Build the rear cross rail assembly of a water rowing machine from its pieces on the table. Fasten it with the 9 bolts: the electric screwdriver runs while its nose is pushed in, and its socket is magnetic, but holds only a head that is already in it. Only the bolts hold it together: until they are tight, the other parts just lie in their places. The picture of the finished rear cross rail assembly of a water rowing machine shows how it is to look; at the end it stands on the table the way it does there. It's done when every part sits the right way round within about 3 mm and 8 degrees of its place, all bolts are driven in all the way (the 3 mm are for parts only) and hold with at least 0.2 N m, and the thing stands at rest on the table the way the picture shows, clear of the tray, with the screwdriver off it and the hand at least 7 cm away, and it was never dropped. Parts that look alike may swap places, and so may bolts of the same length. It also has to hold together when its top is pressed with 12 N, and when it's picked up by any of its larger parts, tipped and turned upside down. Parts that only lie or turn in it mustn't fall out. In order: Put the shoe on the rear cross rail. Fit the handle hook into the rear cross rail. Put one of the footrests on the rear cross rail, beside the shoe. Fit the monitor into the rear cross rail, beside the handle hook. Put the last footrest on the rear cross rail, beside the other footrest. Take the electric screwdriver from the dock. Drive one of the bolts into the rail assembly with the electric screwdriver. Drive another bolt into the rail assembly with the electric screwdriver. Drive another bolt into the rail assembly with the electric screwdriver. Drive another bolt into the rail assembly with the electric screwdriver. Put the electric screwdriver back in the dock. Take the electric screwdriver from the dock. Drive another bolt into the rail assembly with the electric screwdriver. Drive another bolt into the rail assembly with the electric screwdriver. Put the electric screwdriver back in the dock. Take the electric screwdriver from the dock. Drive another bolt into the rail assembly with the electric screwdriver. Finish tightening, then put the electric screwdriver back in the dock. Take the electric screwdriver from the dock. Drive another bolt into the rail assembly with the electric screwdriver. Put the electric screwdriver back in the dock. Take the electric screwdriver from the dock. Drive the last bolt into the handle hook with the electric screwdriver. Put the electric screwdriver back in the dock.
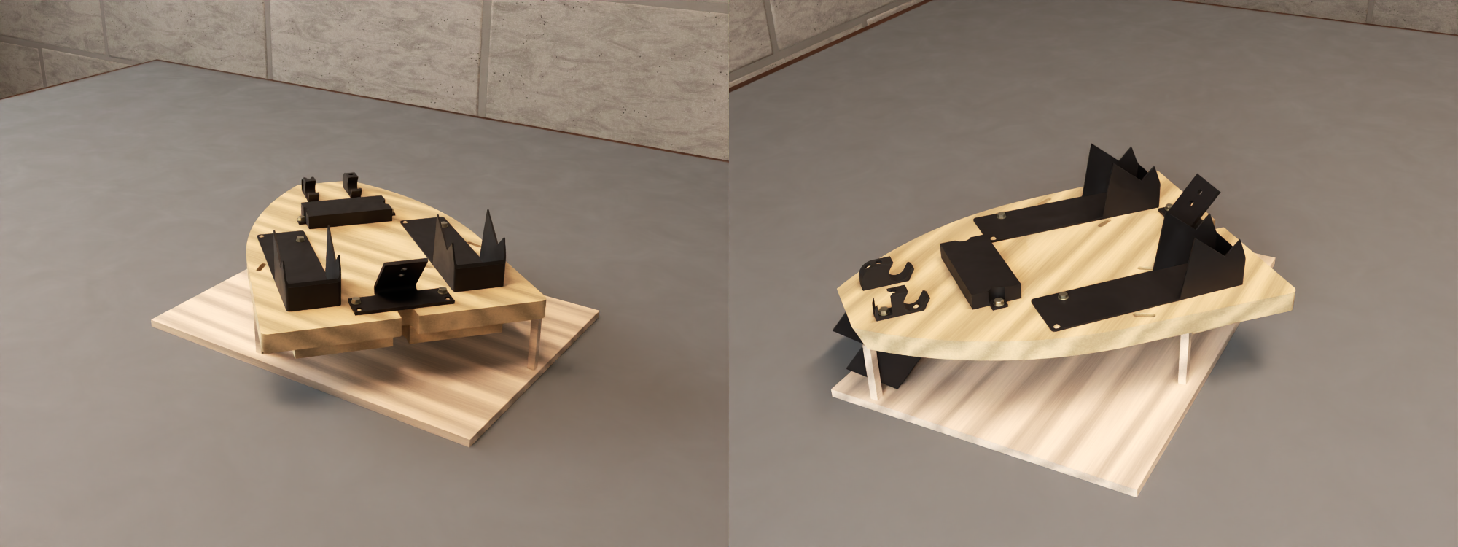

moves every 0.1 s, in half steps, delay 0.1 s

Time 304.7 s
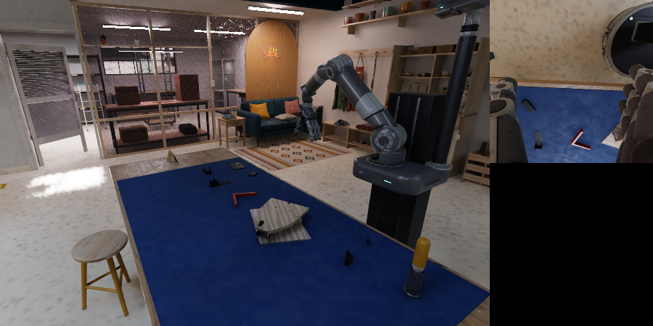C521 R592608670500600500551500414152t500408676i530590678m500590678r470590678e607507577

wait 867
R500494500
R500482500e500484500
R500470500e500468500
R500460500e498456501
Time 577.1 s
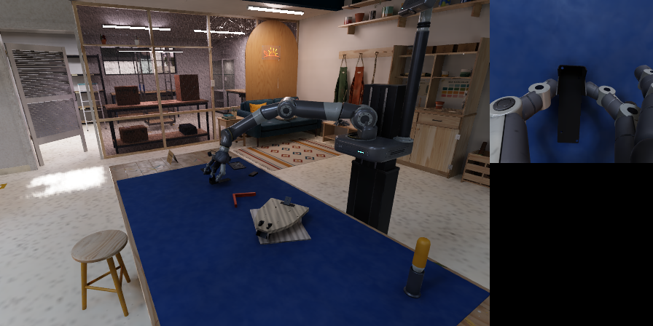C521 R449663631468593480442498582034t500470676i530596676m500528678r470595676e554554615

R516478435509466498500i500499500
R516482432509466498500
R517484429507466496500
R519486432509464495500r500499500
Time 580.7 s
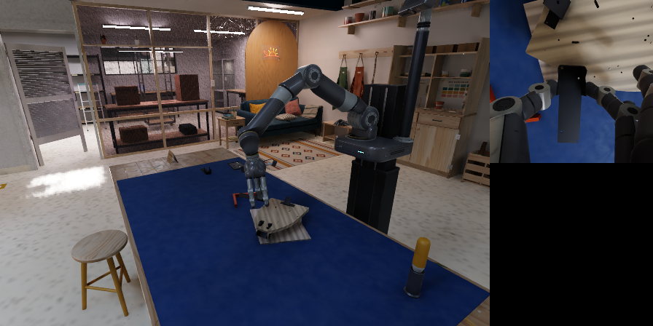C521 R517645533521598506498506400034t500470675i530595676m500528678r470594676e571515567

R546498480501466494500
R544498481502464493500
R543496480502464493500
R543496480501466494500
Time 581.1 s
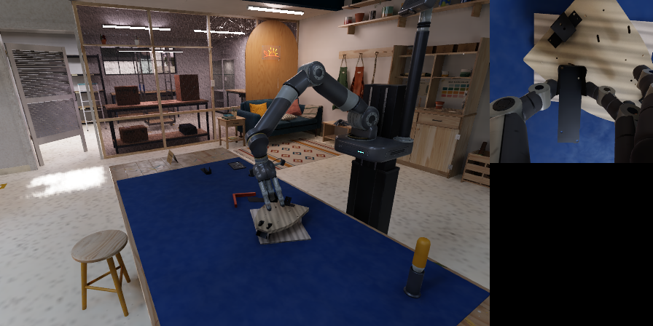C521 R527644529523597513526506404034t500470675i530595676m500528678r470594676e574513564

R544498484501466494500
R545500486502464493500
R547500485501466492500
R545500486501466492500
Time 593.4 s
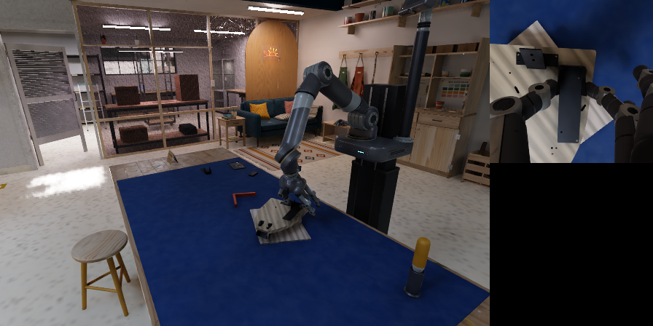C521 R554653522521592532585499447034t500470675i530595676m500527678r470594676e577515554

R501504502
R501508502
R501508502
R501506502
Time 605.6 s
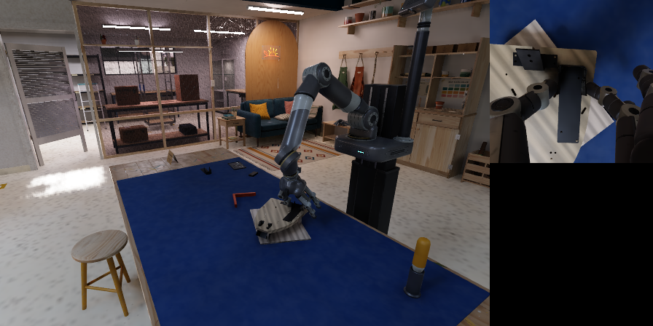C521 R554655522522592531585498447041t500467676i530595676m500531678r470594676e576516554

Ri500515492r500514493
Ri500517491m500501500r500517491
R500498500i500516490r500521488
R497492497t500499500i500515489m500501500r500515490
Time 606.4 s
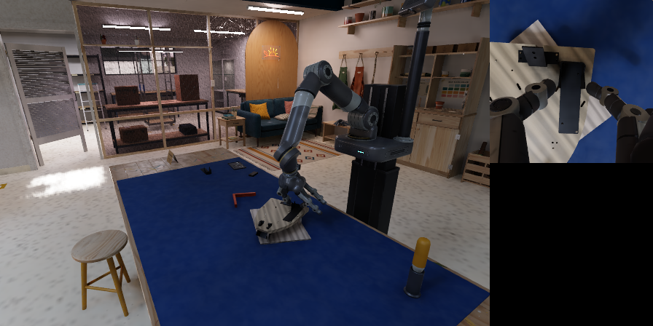C521 R553648520522593531585498447045t500465676i530623658m500533678r470623658e578513554

R493464488r500501499
R494476492r500501499
hold
R499498498
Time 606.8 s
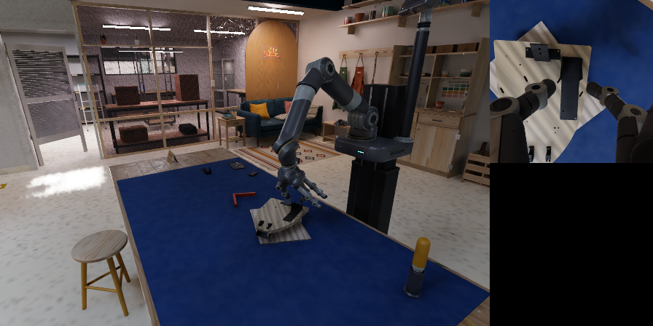C521 R552642518522593531585498447045t500465676i530625657m500533678r470624657e580510555

R500500500
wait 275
Rm500501500
Rt500490503m500510502
Rt500471506m500529505
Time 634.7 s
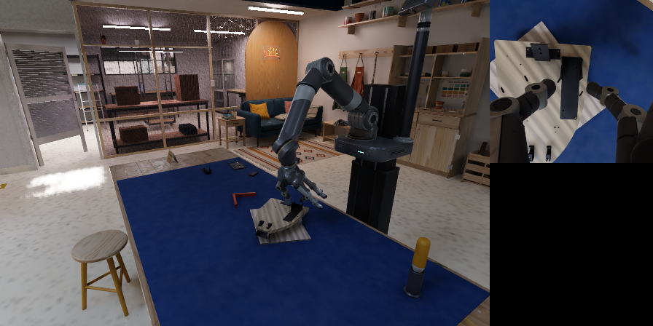C521 R552642518522592531585498447048t500464676i530625657m500535679r470624657e580511555

Rt500453503m500541503
Rt500454498m500541498
Rt500465494m500532495
Rt500482495
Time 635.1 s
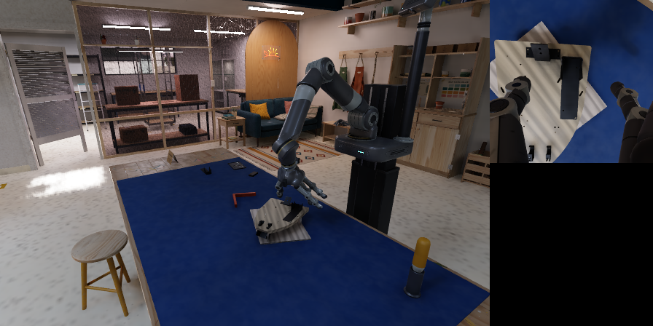C521 R552643518522592531585498447142t500416679i530625657m500581681r470624657e580511555

Rt500491497
Rm500503499
hold
hold
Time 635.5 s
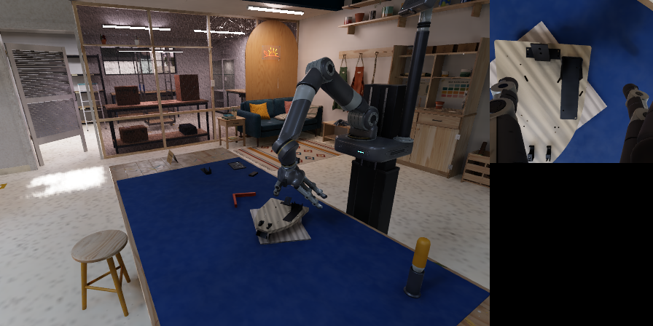C521 R552642518522592531585498447152t500407676i530625657m500590678r470624657e580511555

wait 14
R498500501500502500500
R494500505500506500500
R486498511500510500500
R475498520500518503500
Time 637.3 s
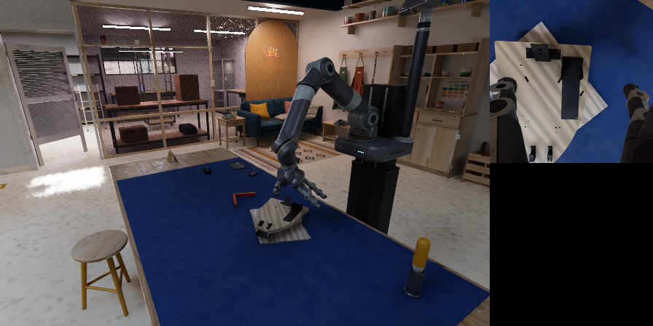C521 R551643518522592531584498445152t500407676i530625657m500590678r470624657e580511555

R465500529501526507500
R458502537501532507500
R455502540501534507500t500505500m500496500
R456502544501534507500t500512500m500488500
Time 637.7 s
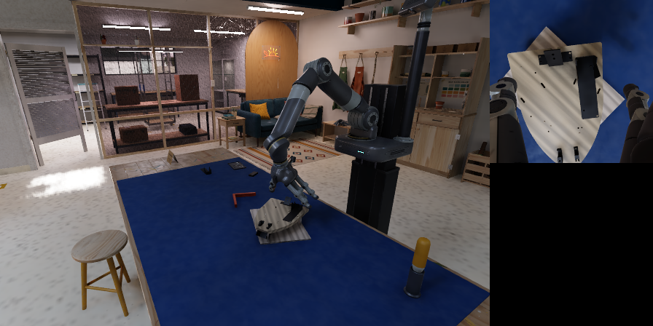C521 R544643524524593527572501430152t500407676i530625657m500590678r470624657e577511559

R460502546501536507500t500511500
R461502547501536507500t500510499m500490499
R459504547502534506500t500508499m500490499
R457506548504534507500t500507500m500489500
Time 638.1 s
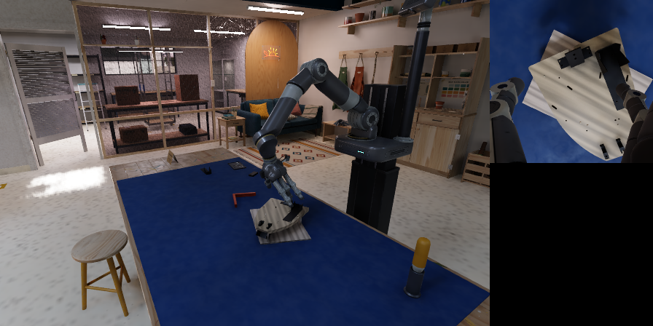C521 R535643534526594521550505413136t500419676i530625657m500578678r470624657e575511565

R458506550502536509500t500507500m500488500
R464506553501536507500t500507500m500488500
R465504555502534506500t500507500m500488500
R465506555502534506500t500508500m500488500
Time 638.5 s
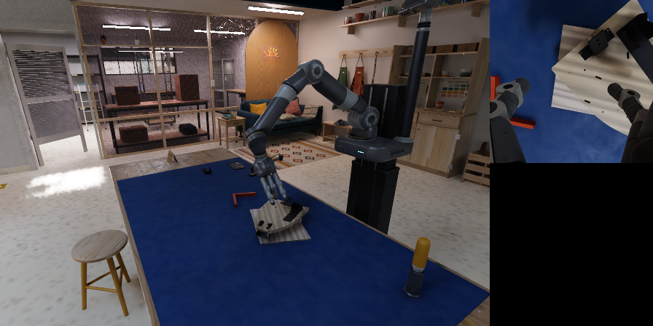C521 R525644546526595515523509403113t500427676i530625657m500564678r470624657e572512571

R464508553502534506500t500508499m500488500
R466508556502534506500t500509499m500488497
R470508558502534506500t500509500m500488492
R473508561504536507500t500509500m500488486
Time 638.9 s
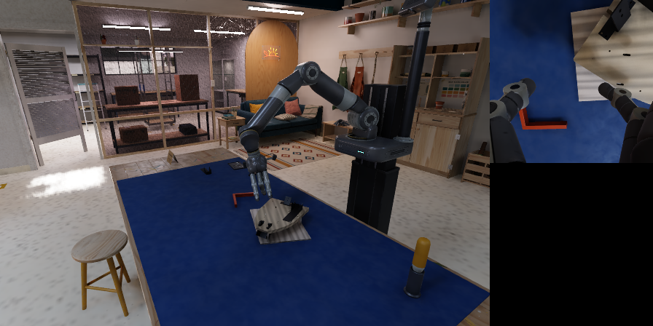C521 R518646558525596510496511401090t500436676i530625657m500549677r470624657e570513576

R471506563504536507500t500510500m500489485
R473504564502534506500t500510500m500496493
R474504563502534506500t500510496m500497495
R475506567504536505500t500512490
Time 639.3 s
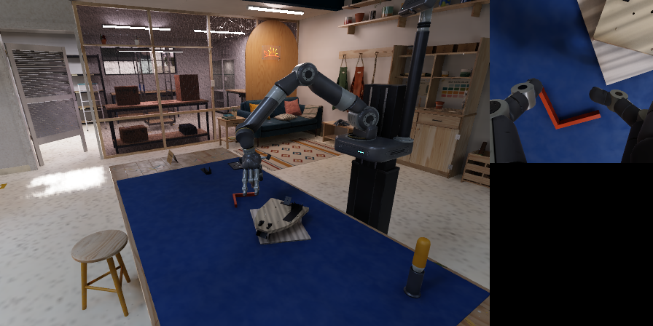C521 R511648574523597505465513407064t500448676i530625657m500535662r470624657e568514584

R476506569504536505500t500512486
R478508570502534506500t500511488
R481508568502534506500t500509498i500498501m500492498r500497502
R484508568504536505500t500508503i500495504m500484494r500493506
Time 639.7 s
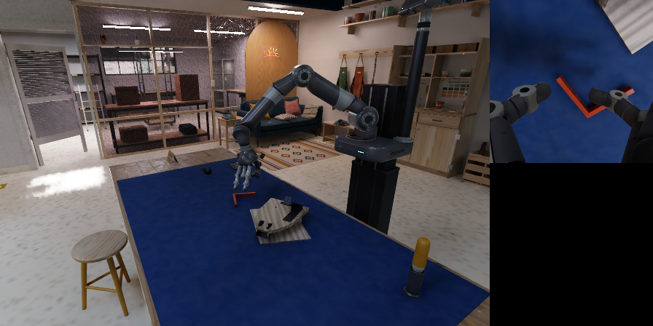C521 R505649589520598501441513421047t500463662i530625657m500533660r470624657e566516591

R485508570504536505500t500513500i500492506m500477490r500492506
R486508571502534506500t500510495i500492506m500486494r500492506
R487508573502534506500t500495494i500505496m500514505r500506495
R487510573504536505500t500491497m500520508r500507494
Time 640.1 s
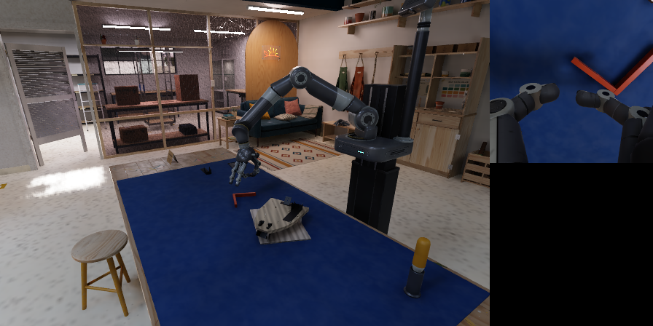C521 R502651605516599499421512440016t500474661i530616663m500513652r470616664e565518597

R490510573504536505500t500491498i500507494r500507494
R494510575504534505500r500503497
R496508576504534505500
R498508577502536506500t500499500
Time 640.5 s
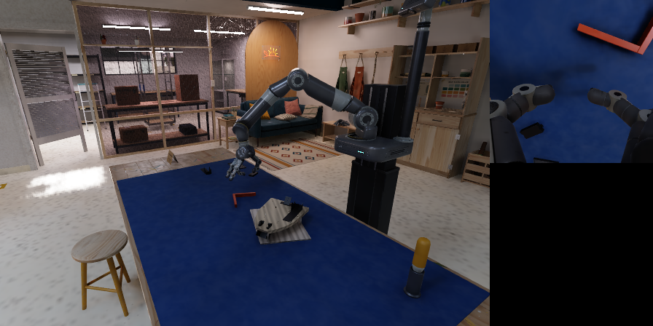C521 R500653619513599497408511462044t500465658i530624657m500533660r470623657e564520602

R501508577502536506500r500501500
R502508578504534505500
R502506578504534505500
R505508579504536505500
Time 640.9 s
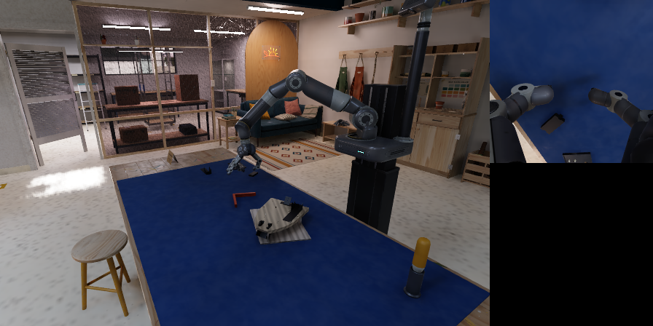C521 R500655637509600497401509489046t500464658i530624657m500533660r470626656e564522610

R509510580504536505500
R514510579504534505500
R515510578504534505500
R517510580504536505500
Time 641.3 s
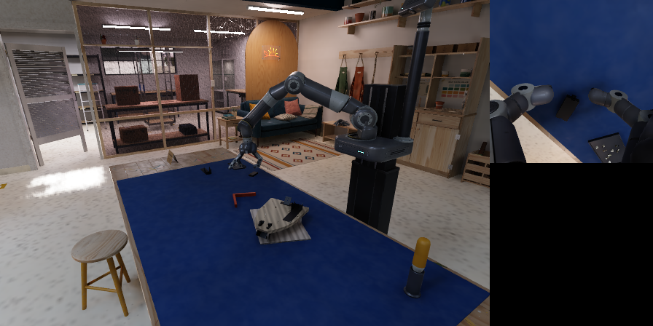C521 R503657657505600497402505520046t500464658i530624657m500533660r470625657e564526619

R518512578504536505500
R520516572504530505500
R517518558502526506500
R510518541503518503500
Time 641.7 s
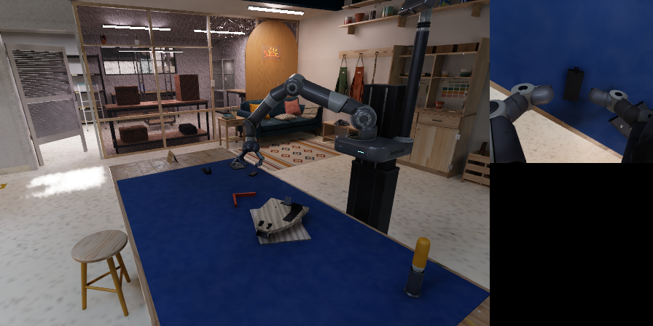C521 R506660672502600499409502542046t500464658i530624657m500533660r470625657e565528624

R506518523501510502500
R501516507501504502500
R501510502
hold
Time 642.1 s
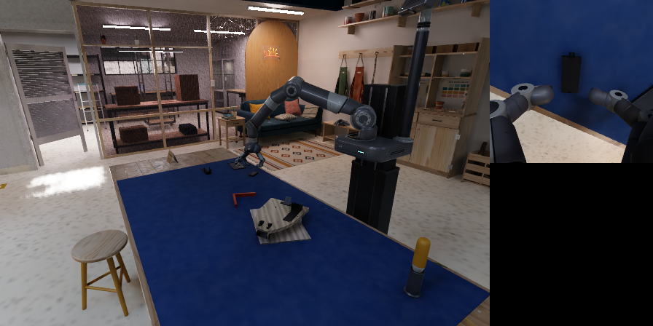C521 R508664678500600499414500551046t500464658i530624657m500533660r470625657e565532628

hold
hold
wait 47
R500504500
R500512500
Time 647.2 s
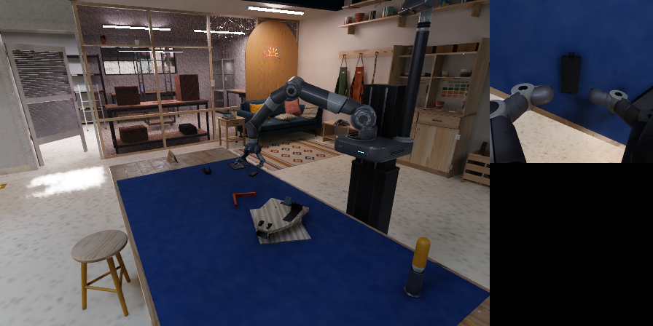C521 R508665678499600500414500551046t500464658i530624657m500533660r470625657e564532628

R502522499
R502534499
R500540500
R500540500
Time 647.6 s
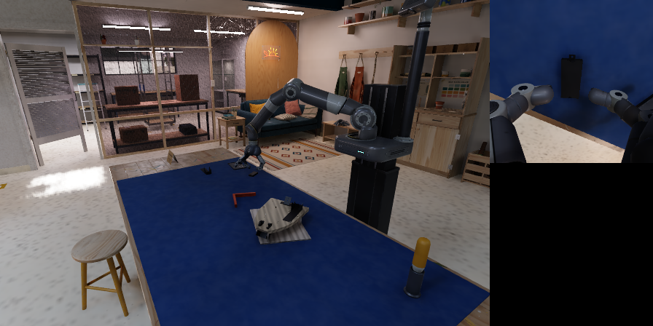C521 R508671678500600500414500551046t500464658i530624657m500533660r470625657e563537629

R500534500
R500526500
R500518500
R500510500
